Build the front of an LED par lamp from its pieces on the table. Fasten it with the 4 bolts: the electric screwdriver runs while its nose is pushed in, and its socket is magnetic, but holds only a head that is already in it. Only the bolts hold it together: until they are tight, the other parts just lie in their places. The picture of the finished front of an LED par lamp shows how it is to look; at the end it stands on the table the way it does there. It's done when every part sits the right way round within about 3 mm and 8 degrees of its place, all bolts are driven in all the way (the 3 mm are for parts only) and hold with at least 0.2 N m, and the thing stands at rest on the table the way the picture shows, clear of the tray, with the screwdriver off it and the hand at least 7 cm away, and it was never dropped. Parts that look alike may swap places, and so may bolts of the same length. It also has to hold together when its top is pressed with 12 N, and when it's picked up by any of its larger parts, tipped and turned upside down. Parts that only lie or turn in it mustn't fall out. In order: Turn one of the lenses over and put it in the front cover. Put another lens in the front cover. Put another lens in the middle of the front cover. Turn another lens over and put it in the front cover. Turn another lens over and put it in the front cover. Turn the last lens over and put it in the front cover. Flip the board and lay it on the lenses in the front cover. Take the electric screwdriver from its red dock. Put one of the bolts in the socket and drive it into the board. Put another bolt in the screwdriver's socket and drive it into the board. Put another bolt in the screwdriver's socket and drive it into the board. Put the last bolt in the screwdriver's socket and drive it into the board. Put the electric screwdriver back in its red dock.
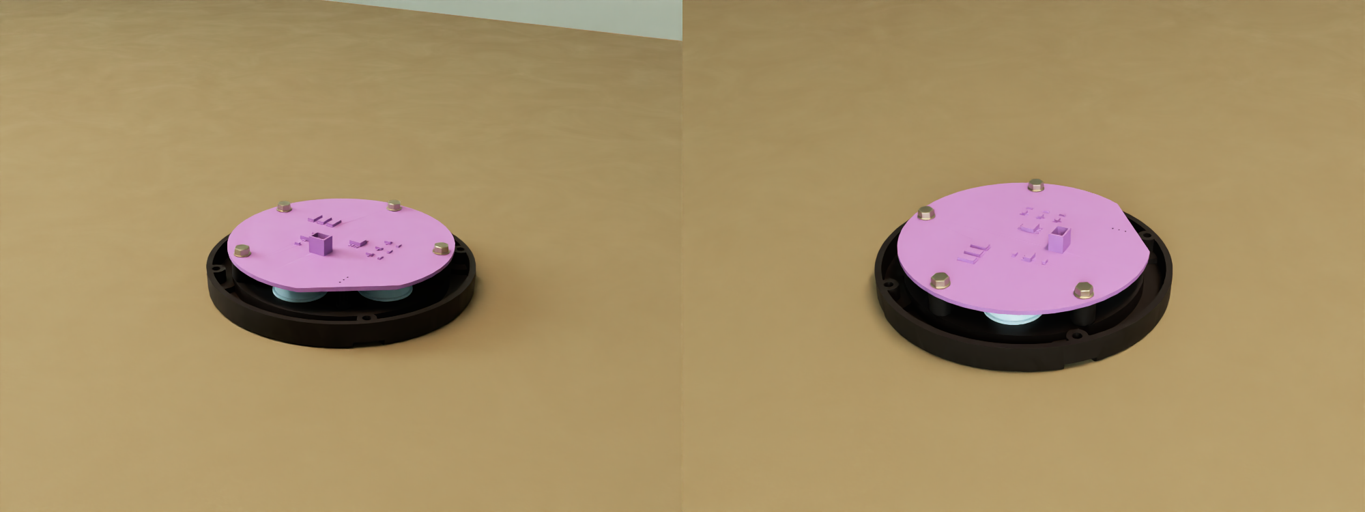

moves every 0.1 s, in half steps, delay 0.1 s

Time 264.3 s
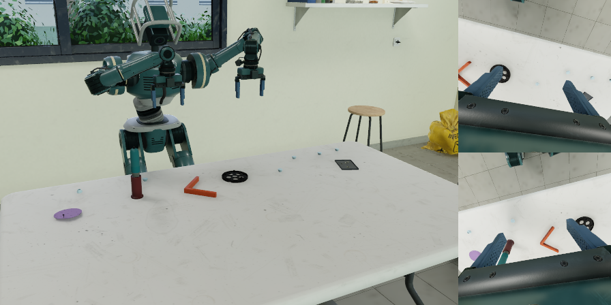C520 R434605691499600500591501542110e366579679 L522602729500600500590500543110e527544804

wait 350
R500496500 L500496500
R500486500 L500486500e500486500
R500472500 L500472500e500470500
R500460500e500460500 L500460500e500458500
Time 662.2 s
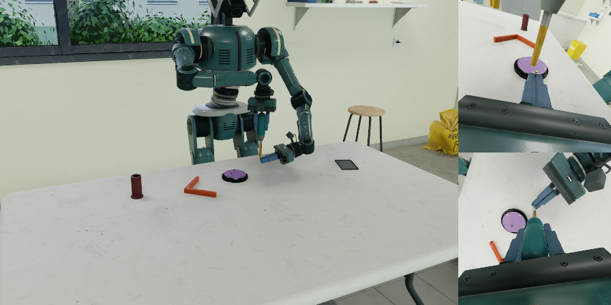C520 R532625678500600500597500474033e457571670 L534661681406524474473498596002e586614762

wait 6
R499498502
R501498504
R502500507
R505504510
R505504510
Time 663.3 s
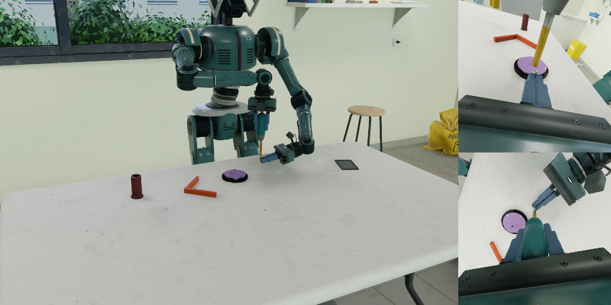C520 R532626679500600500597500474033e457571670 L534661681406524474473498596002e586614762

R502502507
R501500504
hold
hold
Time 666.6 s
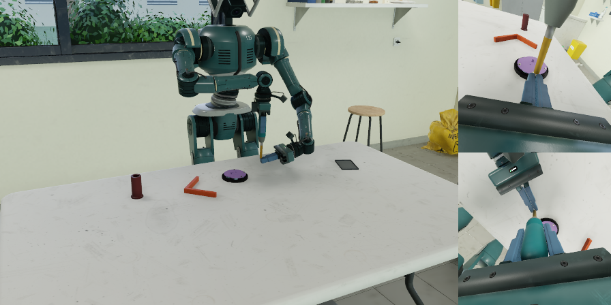C520 R533628681500600501506501400033e458578672 L534662681407524474473498596002e586614762

hold
hold
Re502480494
hold
hold
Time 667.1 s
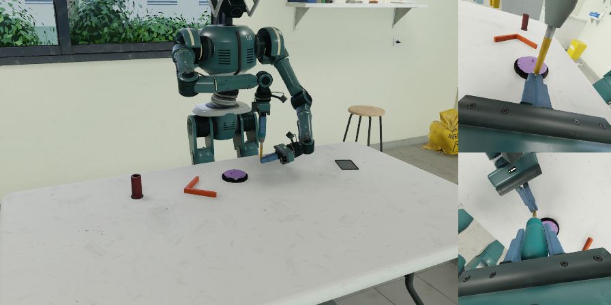C520 R533628681500600501505501400033e458576672 L534662681407525474473498596002e586614762

hold
hold
L500500500498500499514
L500500500498500499508
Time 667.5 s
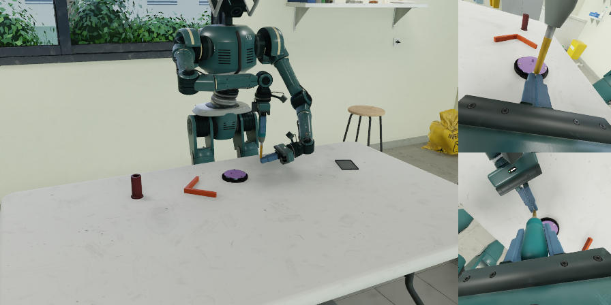C520 R533628681500600501505501400033e458575671 L534662681407524474473498596002e586614762

hold
hold
R500496500500498500500
R498494499500488500500
R494492498500474500500 L500500500502500501538
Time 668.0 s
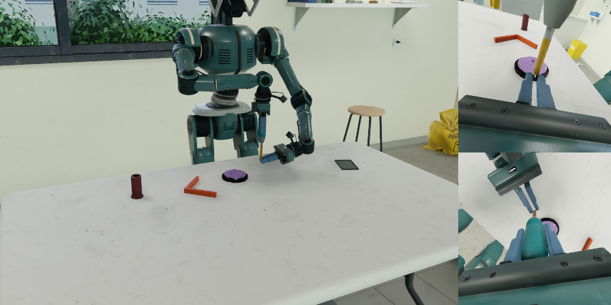C520 R533628681500600501506501400033e458575671 L534661681407524474473499596009e586614762

R485490495500468500500 L492502498501500498500
R473488493500466500500 L483502494502500494500
R453494491500466500500 L465504491503500490500
R434504489500468500500 L452506484502500486500
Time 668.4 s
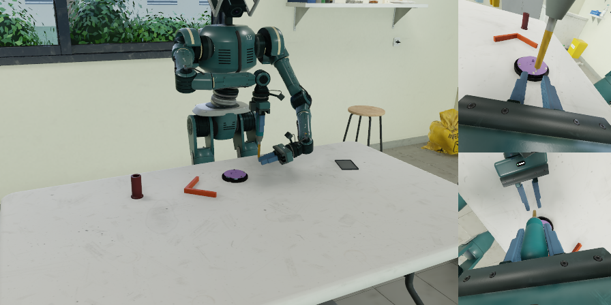C520 R529626680500600501528500404033e455573670 L532662680407526474473498596030e586614761

R420512487500468500500 L439510480504500482500
R410518485500466500500 L434512476504500480500
R408522485500468500500 L433512478504500480500
R411524483499468502500 L438512478504500482500
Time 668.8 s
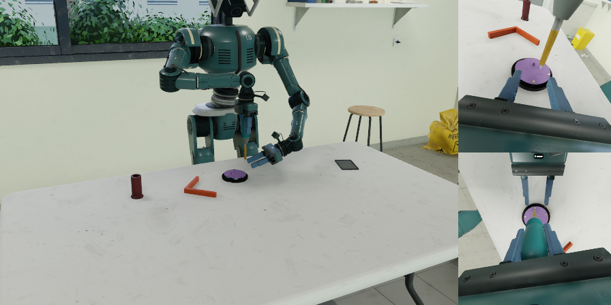C520 R513629677501600500551500414033e438572670 L520664676411538476473499596047e582613757

R427524487499466502500 L447514483502500486500
R444524490502466501500 L460518487501500490500
R464526495502468501500 L473522493
R482524498500468500500 L483524494501500498500
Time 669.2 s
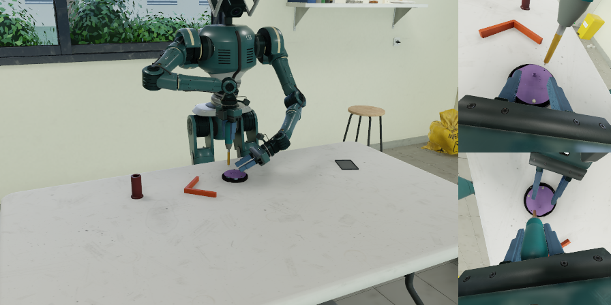C520 R496635674500600500571500429033e422572673 L508667672415548477473500596047e576612751

R492518499499466502500 L490522497
R498510499499466502500 L494520498
R500504500500468500500 L496514501
R500500500501468498500 L499514502
